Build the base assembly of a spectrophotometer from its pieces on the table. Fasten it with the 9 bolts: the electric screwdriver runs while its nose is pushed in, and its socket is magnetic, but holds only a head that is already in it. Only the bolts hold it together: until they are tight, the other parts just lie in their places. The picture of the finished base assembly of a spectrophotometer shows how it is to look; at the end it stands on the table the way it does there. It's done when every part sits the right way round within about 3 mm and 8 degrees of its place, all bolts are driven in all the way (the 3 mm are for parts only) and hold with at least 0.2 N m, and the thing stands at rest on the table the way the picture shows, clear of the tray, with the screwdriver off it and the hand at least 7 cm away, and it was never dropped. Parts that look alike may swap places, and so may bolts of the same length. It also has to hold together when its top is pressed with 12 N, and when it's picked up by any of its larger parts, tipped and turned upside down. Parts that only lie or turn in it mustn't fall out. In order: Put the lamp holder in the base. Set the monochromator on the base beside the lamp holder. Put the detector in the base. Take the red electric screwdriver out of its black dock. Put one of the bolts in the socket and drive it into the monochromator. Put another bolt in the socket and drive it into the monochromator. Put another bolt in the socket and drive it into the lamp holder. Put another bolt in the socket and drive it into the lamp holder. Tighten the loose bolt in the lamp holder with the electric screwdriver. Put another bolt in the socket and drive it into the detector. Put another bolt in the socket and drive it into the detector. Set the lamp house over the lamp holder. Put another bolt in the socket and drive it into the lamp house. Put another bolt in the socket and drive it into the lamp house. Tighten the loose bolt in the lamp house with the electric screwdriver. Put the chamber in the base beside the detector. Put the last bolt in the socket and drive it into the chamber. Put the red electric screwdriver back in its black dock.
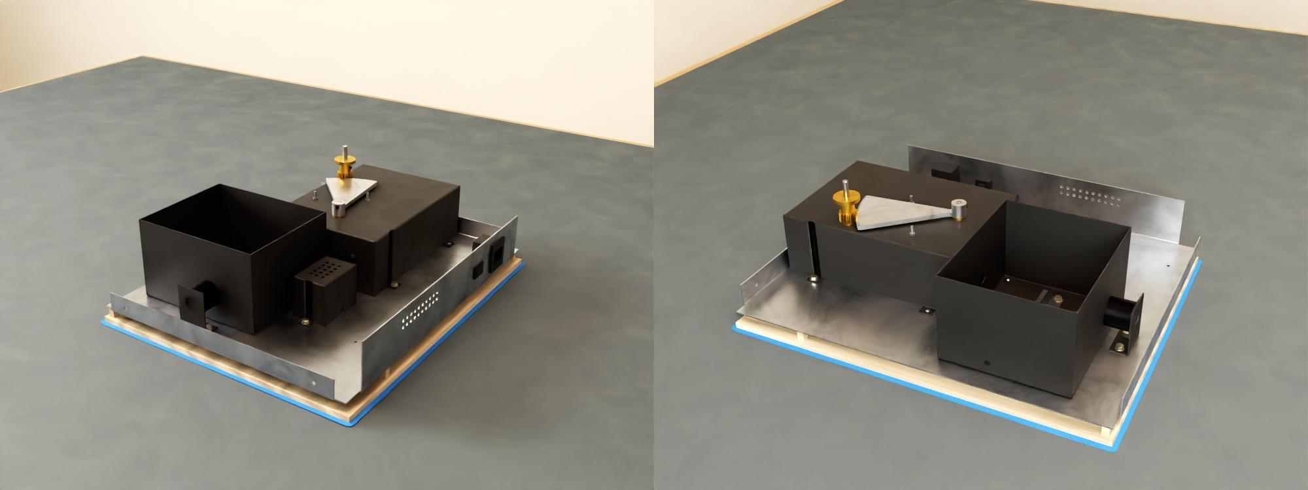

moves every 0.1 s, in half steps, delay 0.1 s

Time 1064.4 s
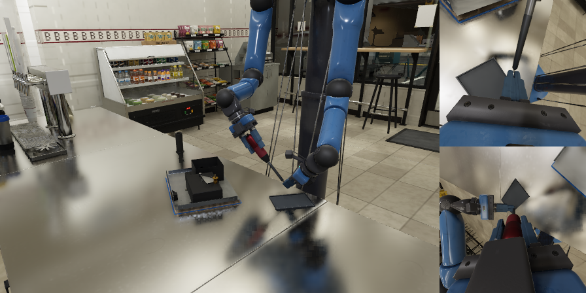C521 R532602508551579466431561540035e536548600 L559636501460573556559474576002e612552530

R502498499
hold
R503498500
hold
R503500500497496500500
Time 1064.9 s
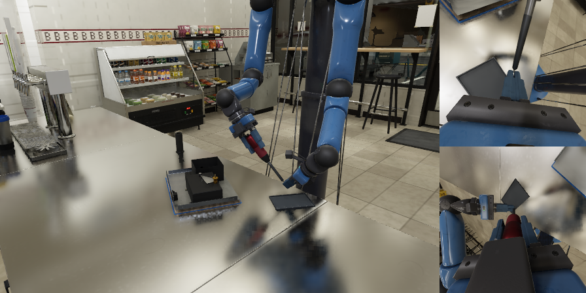C521 R533602508551579467431561540035e536548600 L559637501460573556559474576002e612552530

R504500499485480504500
R504500499473464507500
R504498499469458508500
R503496500467458509500
R504496502467458509500
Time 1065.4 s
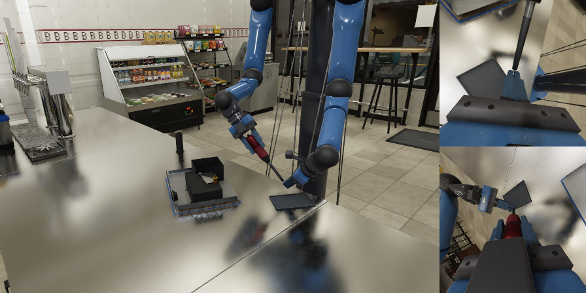C521 R533602508556575465420560502035e535547599 L559636501460573556559474576002e612552530

R504498502470458510500
R503496500468458511500
R504496502467456509500
R504496502468458511500
R503496500470458510500
